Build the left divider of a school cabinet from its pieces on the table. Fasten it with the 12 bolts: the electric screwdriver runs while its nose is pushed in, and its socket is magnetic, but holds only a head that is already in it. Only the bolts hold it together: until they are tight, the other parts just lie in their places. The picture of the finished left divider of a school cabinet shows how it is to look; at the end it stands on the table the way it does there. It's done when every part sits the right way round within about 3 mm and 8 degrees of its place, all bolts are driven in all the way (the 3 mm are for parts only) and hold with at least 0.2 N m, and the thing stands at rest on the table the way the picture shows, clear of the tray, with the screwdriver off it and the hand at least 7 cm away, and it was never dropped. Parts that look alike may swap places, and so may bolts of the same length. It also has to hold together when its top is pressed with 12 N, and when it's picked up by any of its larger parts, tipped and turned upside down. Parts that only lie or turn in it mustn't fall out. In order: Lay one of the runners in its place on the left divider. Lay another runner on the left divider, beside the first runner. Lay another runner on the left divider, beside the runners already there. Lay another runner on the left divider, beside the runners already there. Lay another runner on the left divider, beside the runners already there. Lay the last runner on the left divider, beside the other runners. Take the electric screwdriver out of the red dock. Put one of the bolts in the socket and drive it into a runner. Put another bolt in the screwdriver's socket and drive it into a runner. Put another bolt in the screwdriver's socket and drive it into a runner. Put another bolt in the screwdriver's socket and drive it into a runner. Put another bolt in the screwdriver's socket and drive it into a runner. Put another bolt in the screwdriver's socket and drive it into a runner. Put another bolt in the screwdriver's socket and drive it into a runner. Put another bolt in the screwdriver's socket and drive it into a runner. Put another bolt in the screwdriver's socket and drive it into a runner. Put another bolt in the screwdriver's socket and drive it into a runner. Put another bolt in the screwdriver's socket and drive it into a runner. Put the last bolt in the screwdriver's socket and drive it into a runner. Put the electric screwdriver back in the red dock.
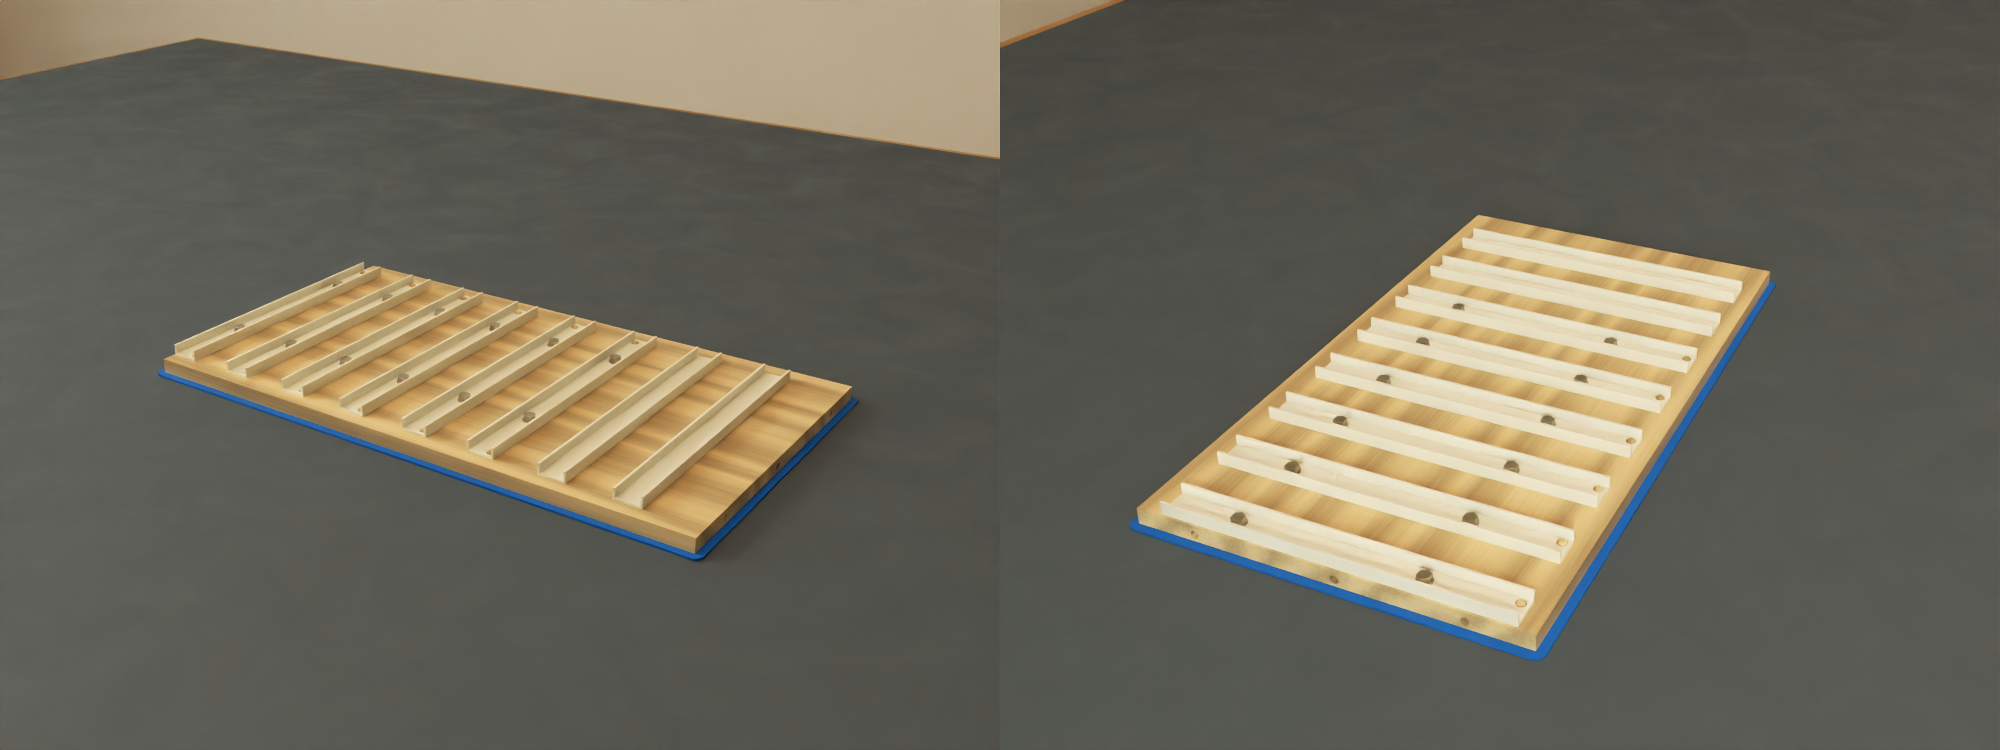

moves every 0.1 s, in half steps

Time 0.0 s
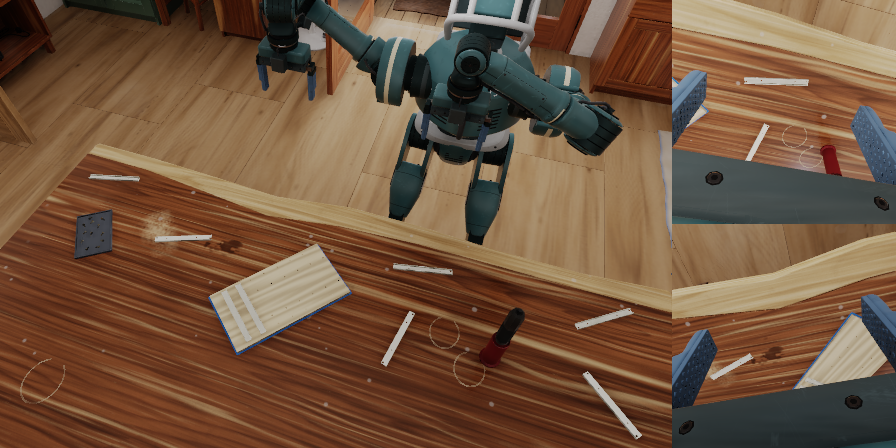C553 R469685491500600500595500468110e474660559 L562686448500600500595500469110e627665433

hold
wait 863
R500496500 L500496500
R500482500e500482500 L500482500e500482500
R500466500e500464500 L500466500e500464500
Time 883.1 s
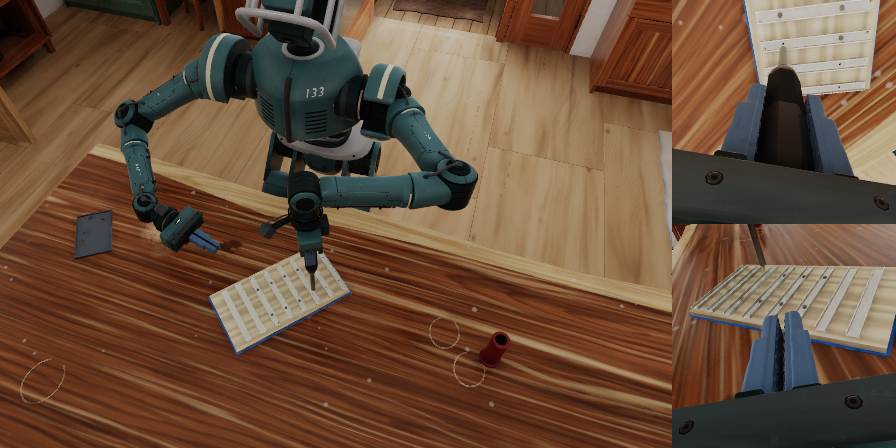C553 R423748418586517452452499412004e354725515 L483724397499600500479500598028e556680411

hold
hold
hold
hold
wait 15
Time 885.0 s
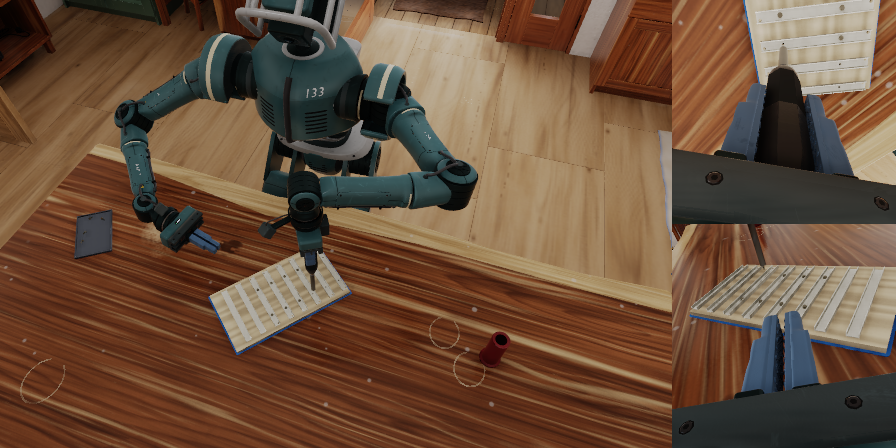C553 R423748418586517452452499412004e354725515 L483724397499600500479500598028e556680411

hold
hold
hold
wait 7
L500500500
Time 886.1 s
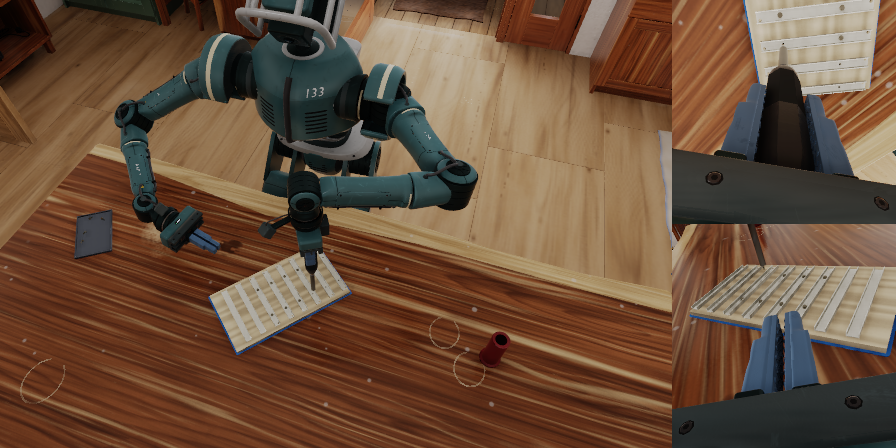C553 R423748418586517452452499412004e354725515 L483724397499600500479500598028e556680411

L498506501
L498508501
L497508499
L499508498
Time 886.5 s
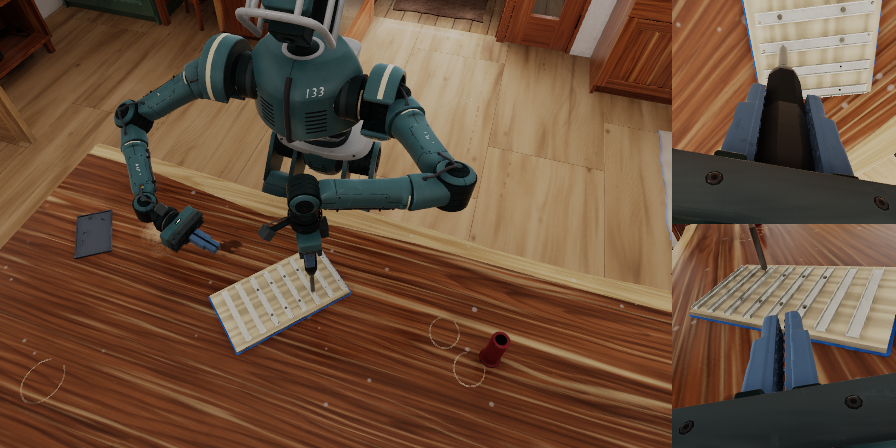C553 R423748418586517452452499412004e354725515 L482726397499600500479500598028e556681410

L499508498
L500508500
L500508500
L500506500
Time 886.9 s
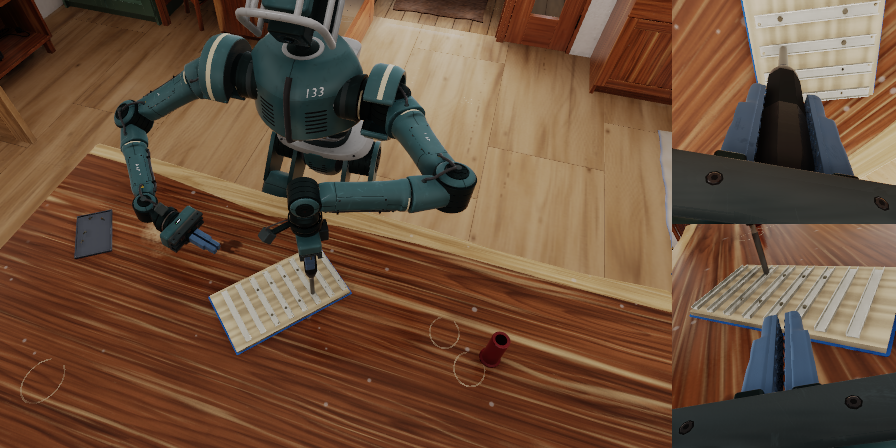C553 R423748418586517452452499412004e354725515 L482729397499600500479500598028e556682410

hold
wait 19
L503504501
L503510501
L503514501
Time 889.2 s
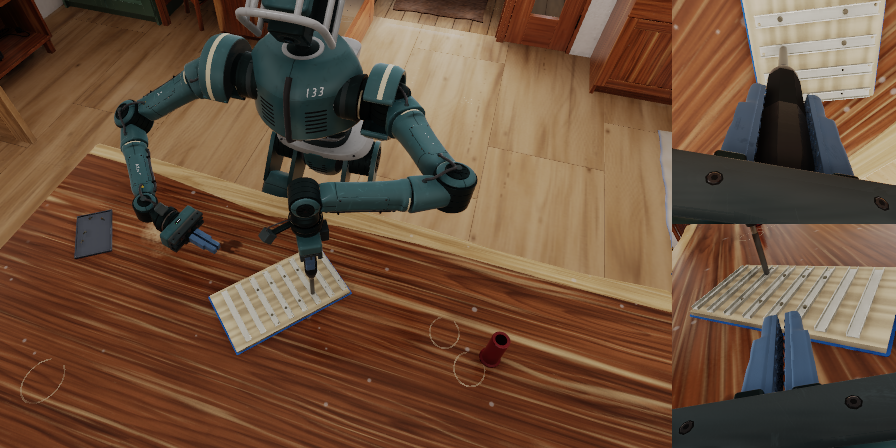C553 R423748418586517452452499412004e354725515 L482729397499600499479500598028e556682411

L501516502501500497500
hold
L501512502
L503512501
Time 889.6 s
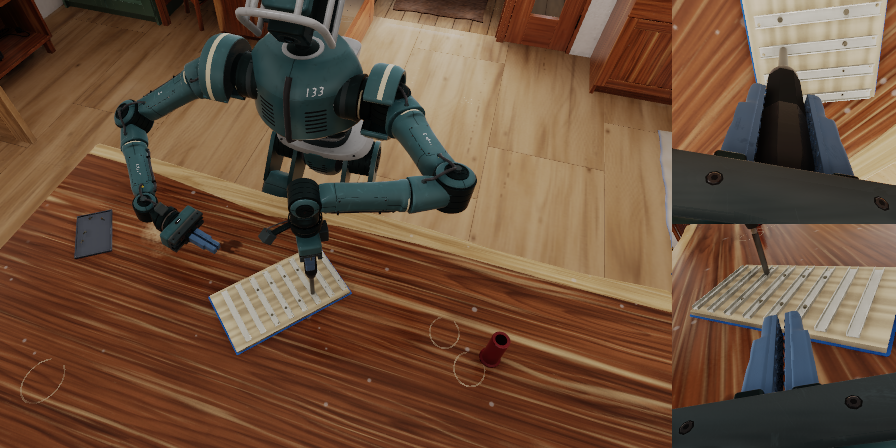C553 R423748419586517452452499412004e354725515 L482730397499600499479501598028e556683410

hold
hold
L503514501
hold
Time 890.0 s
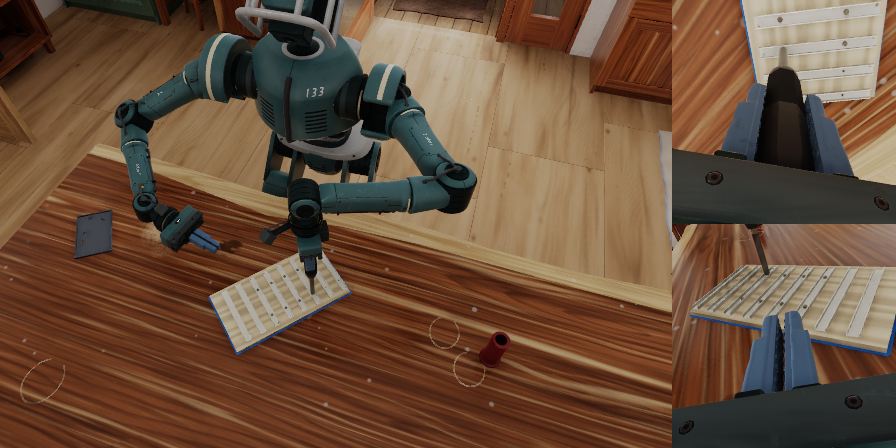C553 R423748419586517452452499412004e354725515 L482730397499600499479501598028e556683410

R498500501501500502506
R486500503498498505500 L503514501
R466502508497498513500
R438502516495496525500 L503516501
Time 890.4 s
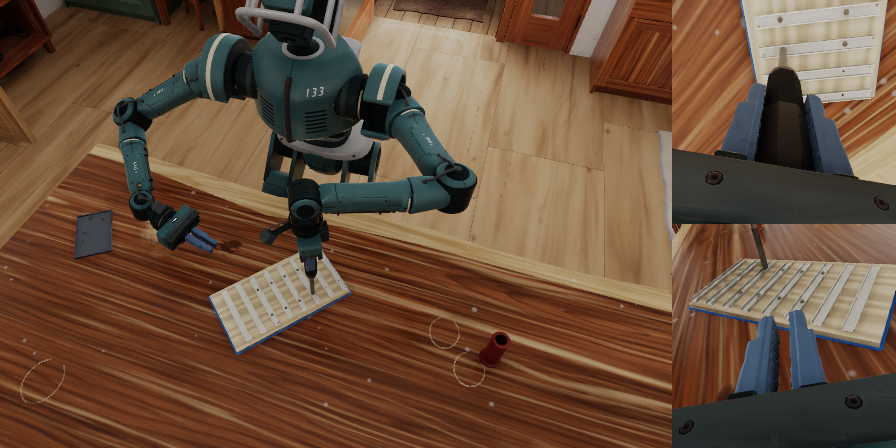C553 R421748419586519453452497412010e353723516 L482730397499600499479501598028e556683410

R418502520491492536500
R406504519489488548500 L503518501
R404504520486482556500
R402506523488478560500
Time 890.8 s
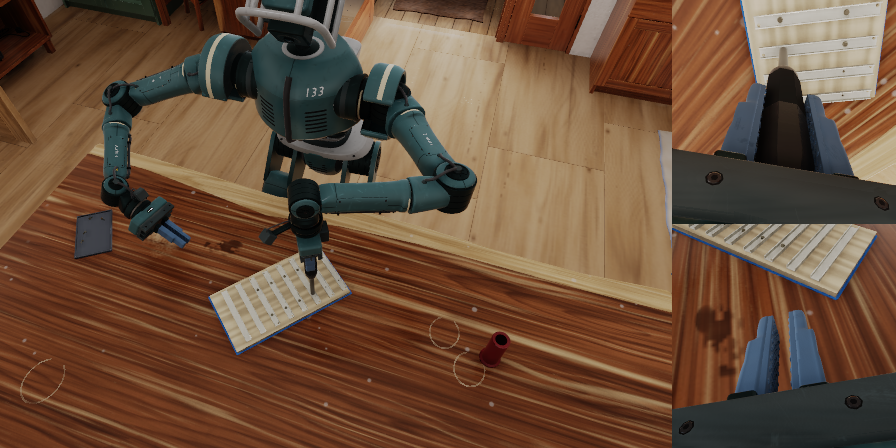C553 R400748424578545457466474410010e348712521 L482730397499600499479501598028e556683410

R399510527489474562500
R396512529492470563500
R394512530495466561500
R396512529496464558500
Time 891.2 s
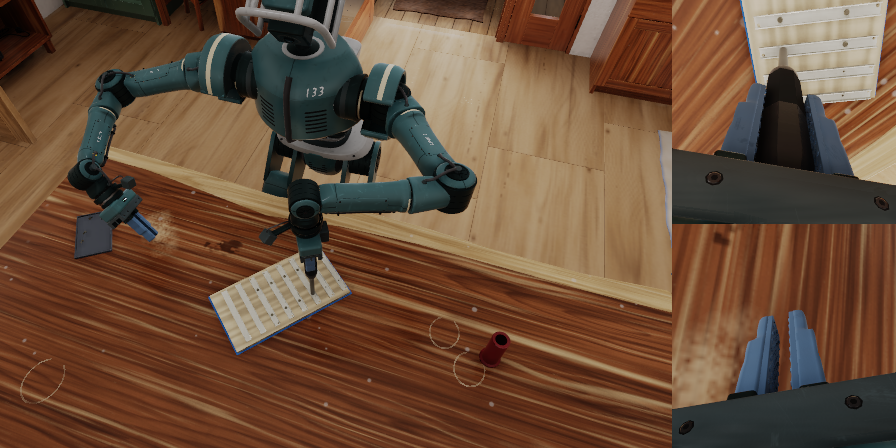C553 R380750430561572466497460409010e347705523 L482730397499600499479501598028e556683410

R396514529500460556503
R396516524503458555503
R396518522507456553496
R396520524510456551500
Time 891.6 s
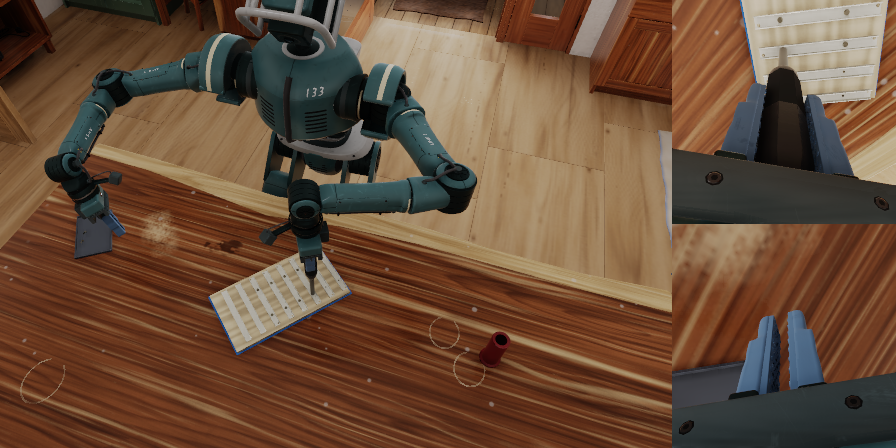C553 R354754436530594483546470416005e346703520 L482730397499600499479501598028e556683410

R398520525512456545500
R397520528513462538500
R402522528513470529500
R416526521510480520500
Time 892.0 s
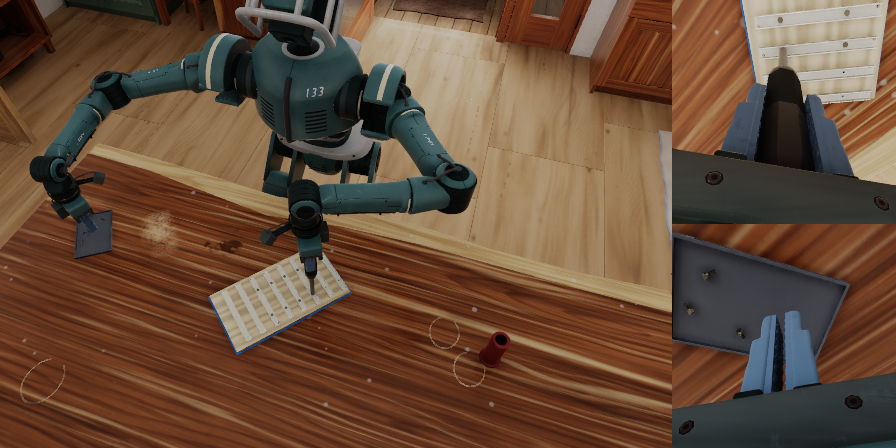C553 R334757442507600496570492429005e346703517 L482730397499600499479501598028e556683410

R436532515506486512500
R464534505
R484532499
R496520497
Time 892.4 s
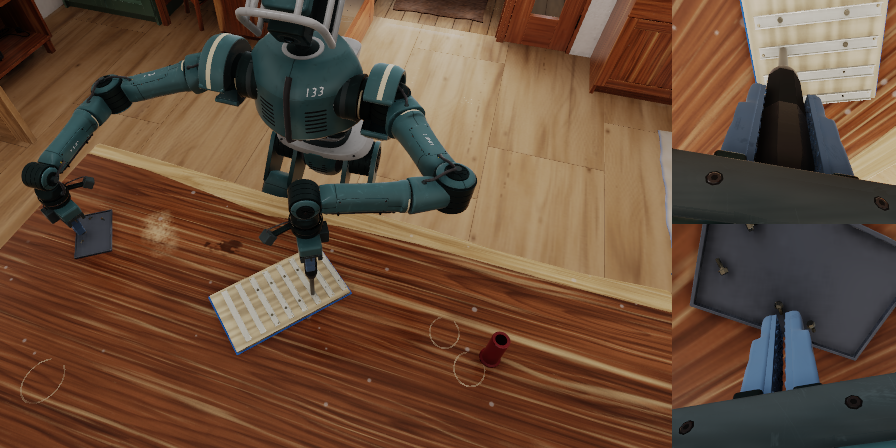C553 R322763445500600500577500436005e347704515 L482730397499600499479501598028e556683410

hold
hold
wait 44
R500502500500500500505 L503508501
R502502504 L500490500501500497500
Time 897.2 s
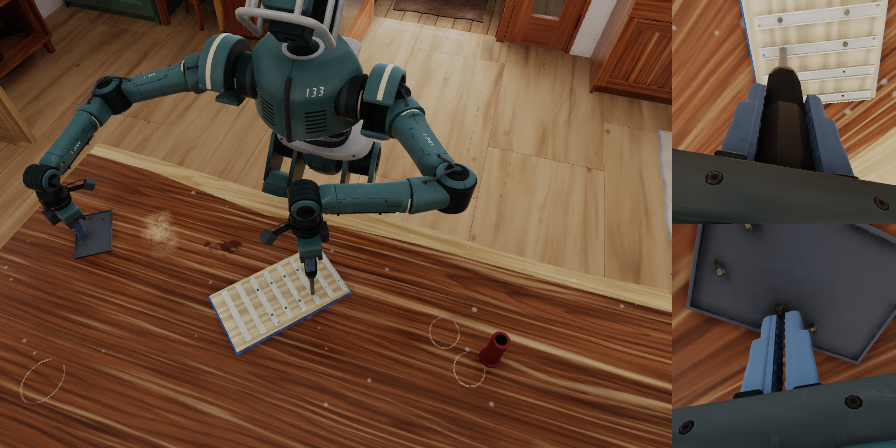C553 R322765444500600500577500436005e347705515 L482730397499600499479501598028e556683410

R504502507 L496468502499496498500
R504504507 L489446505499490498500
R503508505 L472434512500478500500
R501512502 L447446523500458500500
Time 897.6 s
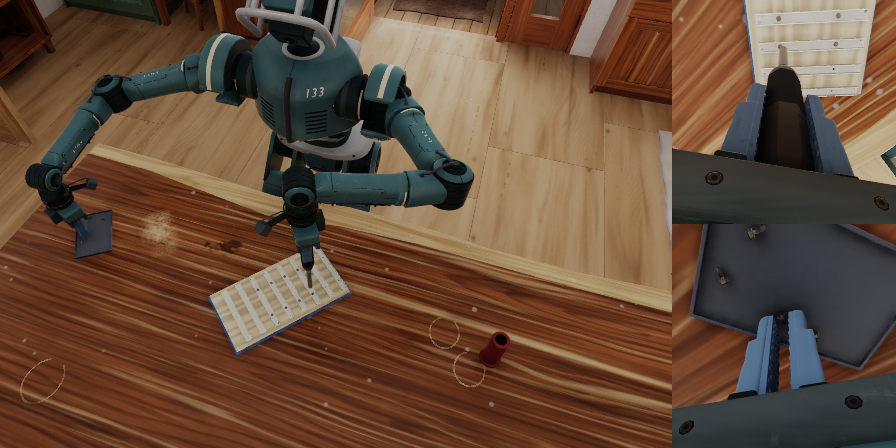C553 R323766446499600500577500436009e347704516 L479720399500600499471501596028e553678410

R502512499 L426464531500438500500e430464491
R499510498 L416470534500422500500
L415472532500414500500
L414472533500412500500
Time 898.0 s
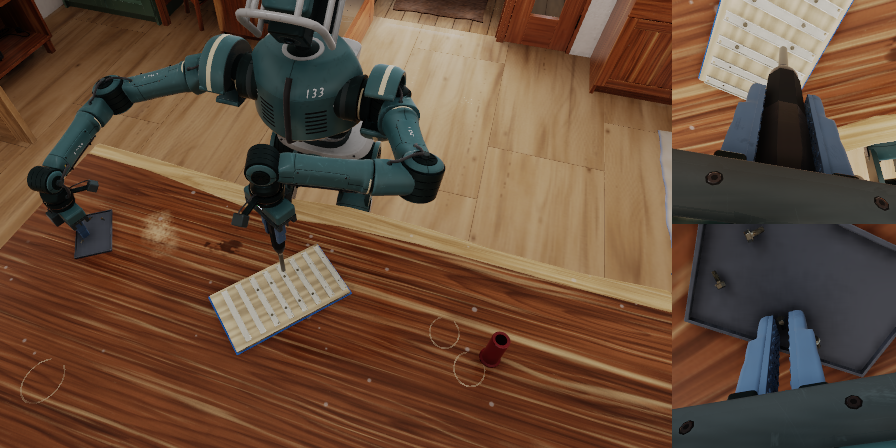C553 R323768446500600500577500436009e347705516 L462713405500600499425501566028e536671408

R500502500500500500491 L414474533500412500500
L415474532500412500500
L414472530500412500500
L416472534501416502500
